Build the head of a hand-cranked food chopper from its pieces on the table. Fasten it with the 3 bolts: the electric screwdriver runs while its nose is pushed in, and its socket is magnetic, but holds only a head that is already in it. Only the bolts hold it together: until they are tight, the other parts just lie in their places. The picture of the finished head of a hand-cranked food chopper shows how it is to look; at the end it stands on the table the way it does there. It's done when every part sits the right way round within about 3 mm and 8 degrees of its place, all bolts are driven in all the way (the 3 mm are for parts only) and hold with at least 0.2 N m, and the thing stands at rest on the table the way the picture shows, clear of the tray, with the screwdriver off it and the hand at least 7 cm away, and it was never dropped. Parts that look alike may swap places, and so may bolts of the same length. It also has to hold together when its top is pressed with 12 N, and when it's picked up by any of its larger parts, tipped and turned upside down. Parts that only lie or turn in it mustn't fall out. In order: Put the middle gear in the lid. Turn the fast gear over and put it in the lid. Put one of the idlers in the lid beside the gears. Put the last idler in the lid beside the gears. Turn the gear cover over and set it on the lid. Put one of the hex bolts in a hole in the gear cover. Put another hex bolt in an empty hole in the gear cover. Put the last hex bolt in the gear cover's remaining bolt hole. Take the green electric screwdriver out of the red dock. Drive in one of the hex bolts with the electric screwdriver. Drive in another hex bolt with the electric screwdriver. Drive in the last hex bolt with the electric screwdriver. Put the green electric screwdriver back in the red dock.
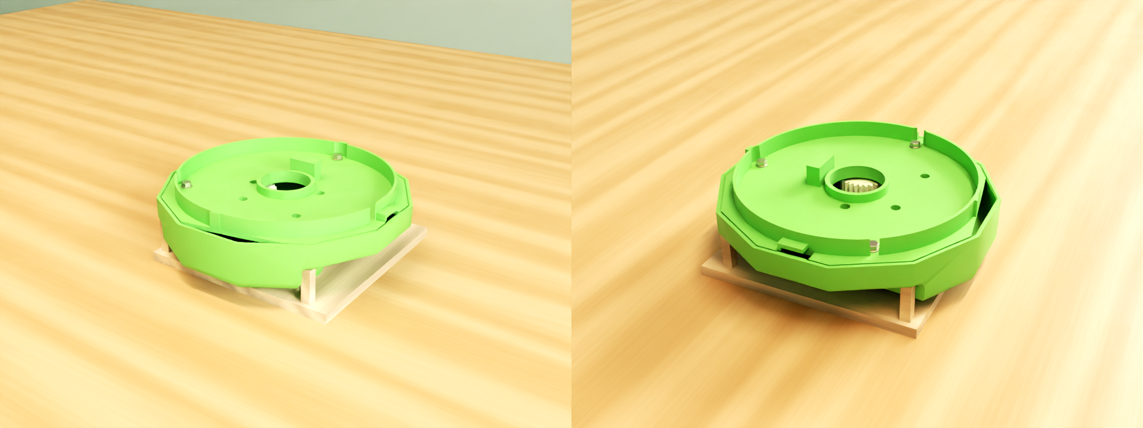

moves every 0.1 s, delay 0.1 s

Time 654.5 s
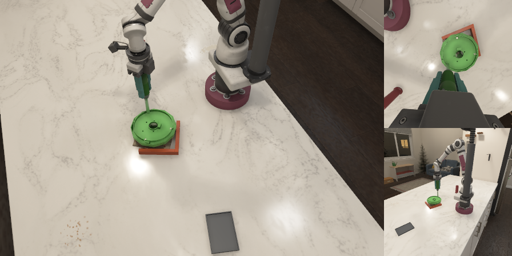C553 R463700437500600500454500411030

hold
hold
hold
R501504500
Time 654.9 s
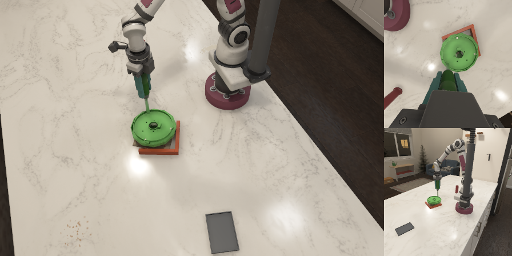C553 R463700437501600500454500411030

hold
hold
hold
hold
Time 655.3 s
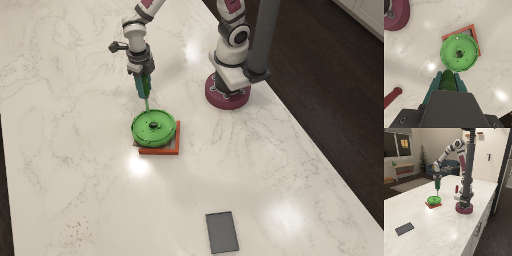C553 R463701437500600500454500411030

hold
hold
hold
hold
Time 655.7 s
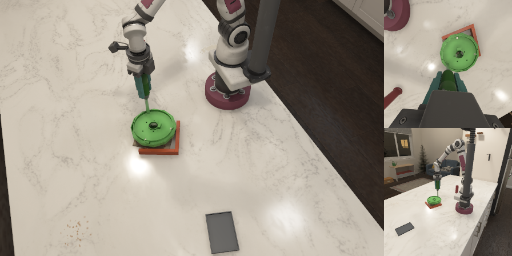C553 R463701437500600500454500411030

hold
hold
hold
hold
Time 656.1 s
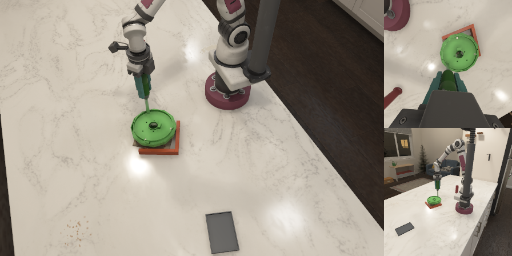C553 R463701437500600500454500411030

hold
R500504500
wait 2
R501503500
hold
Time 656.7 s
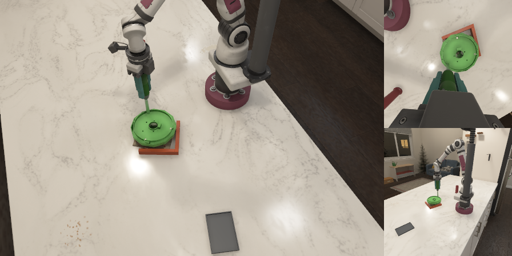C553 R463701437501600500454500411030

hold
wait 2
R500504501
hold
hold
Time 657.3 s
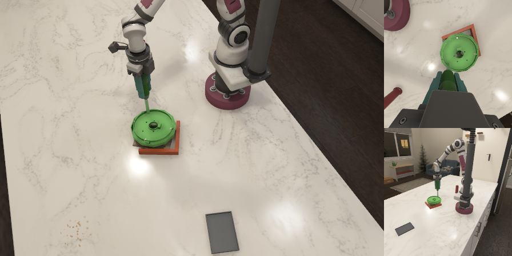C553 R463701437501600500454500411030

hold
hold
hold
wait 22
R501501500
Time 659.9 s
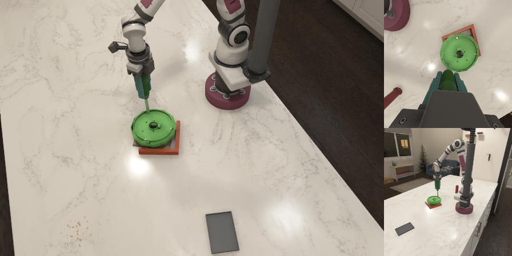C553 R463701437501600500454500411030

R501496500
R502496496503499501500
R504499491508499502500
R504499488510499503500
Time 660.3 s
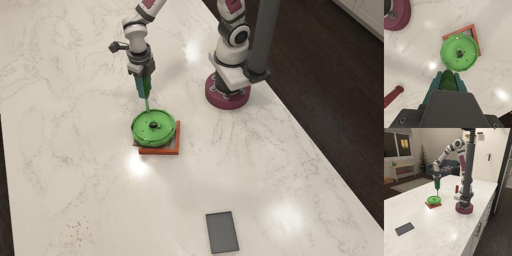C553 R463700436499600505454503411030

R504500488509499503500
R504502488508500503500
R504502489509500503500
R504502490509500503500
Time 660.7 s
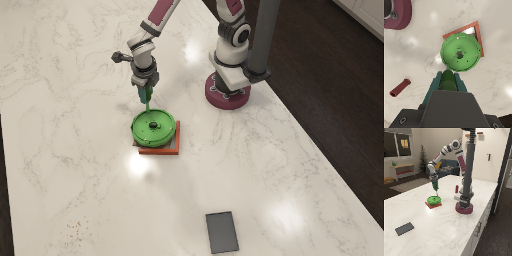C553 R465700431493597522454516413030

R503502491509500504500
R503502494507500503500
R501500498
hold
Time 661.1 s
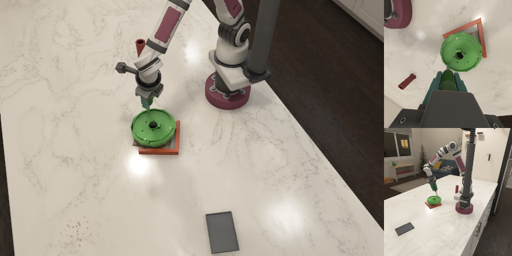C553 R466701428488593534453525415030

R500498500
R500497500500501500500
R500497499
R501496499
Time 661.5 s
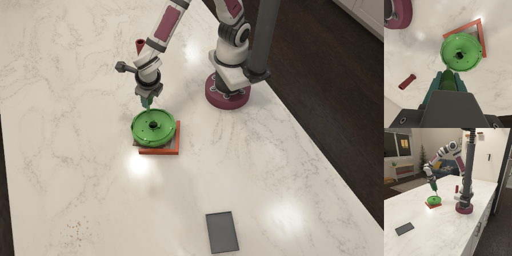C553 R466700428489594533452524416030

R501494498
R500490498
R499484497500501499500
R492484507498505499500
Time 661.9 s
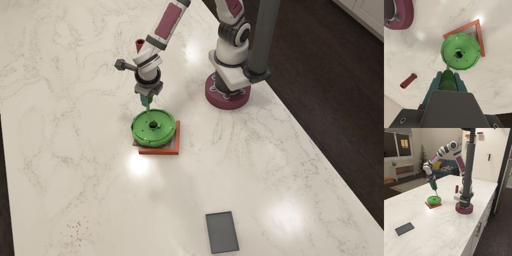C553 R466697427489593534452525416030

R481489523496511499500
R474492535495515499500
R473492540496517499500
R475492543496517500500
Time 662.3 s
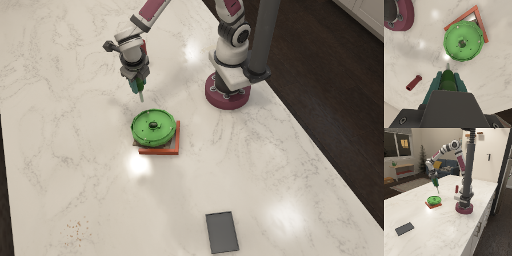C553 R458692438497596528439520424030

R478493545496516500500
R481493547496516500500
R483493548496516501500
R486493549496516502500
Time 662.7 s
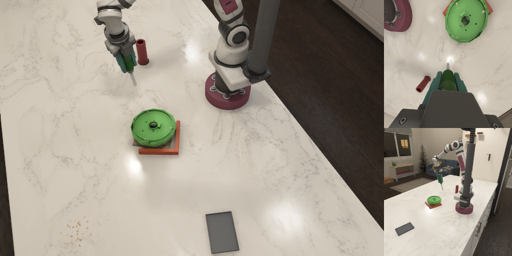C553 R449689458504598520422515440030

R490493550496516501500
R493493550496515501500
R496493550496515502500
R499493551496516502500
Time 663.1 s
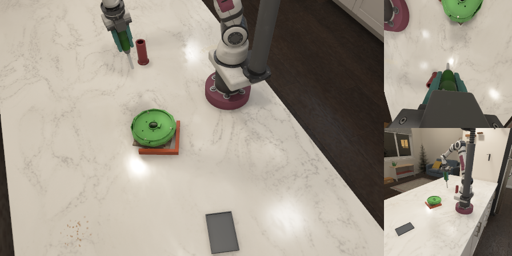C553 R445687479506599511409509459030

R502493551497516502500
R506493551497515503500
R509493550497515503500
R510498546497514502500
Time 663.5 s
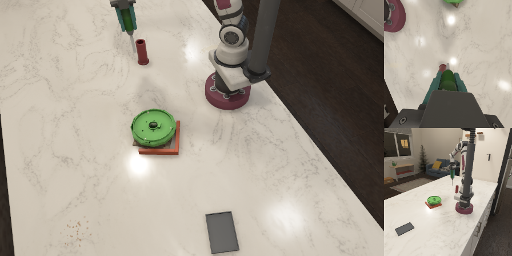C553 R447684501503600502402503481030

R510506540498512502500
R508517527499508502500
R504530512
R501536503
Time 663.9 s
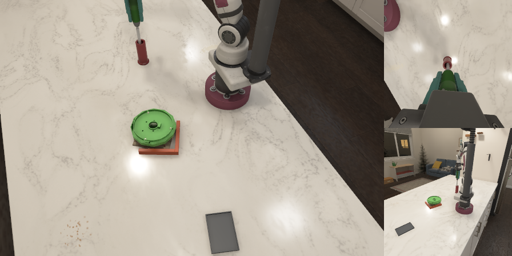C553 R451688515500600498400499495030

R500537500
R500532499
R501524499
R501517500
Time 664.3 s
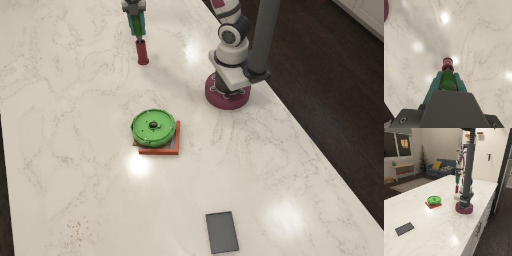C553 R451703515500600499400500495030

R500513500
R500508500
R500503500
hold
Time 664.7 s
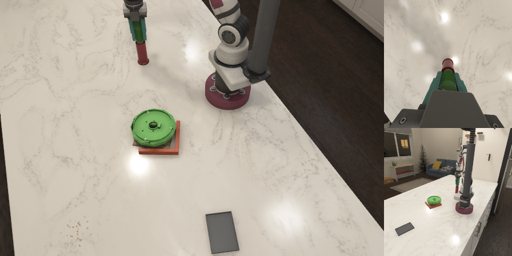C553 R451709515500600499400500495030

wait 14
R500500499500500500518
hold
hold
hold
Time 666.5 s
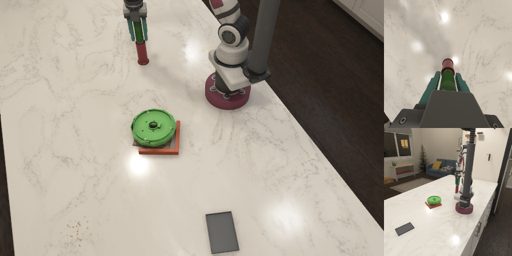C553 R451709515500600499400500495045

hold
R500495500
R500487500
R500479501
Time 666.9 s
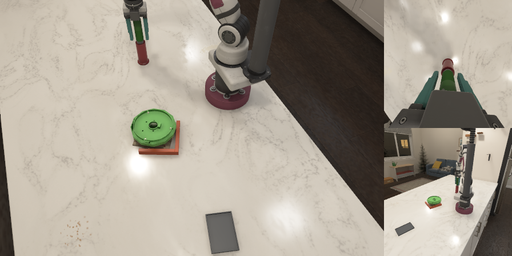C553 R451707515500600499400500495048

R500473501
R500470500
R500469500
R500470500
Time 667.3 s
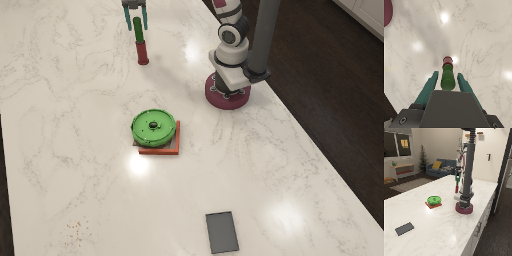C553 R451695515500600499400500495048

R500471500
R500477500
R500484500
R500491500
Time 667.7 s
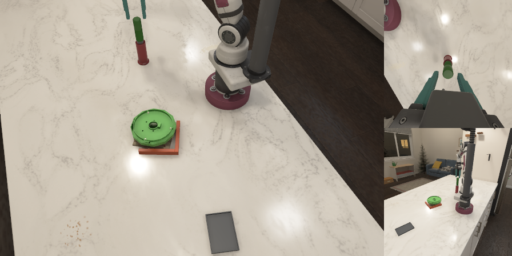C553 R451683516500600499400500495048

R500497500
hold
R500500500
hold
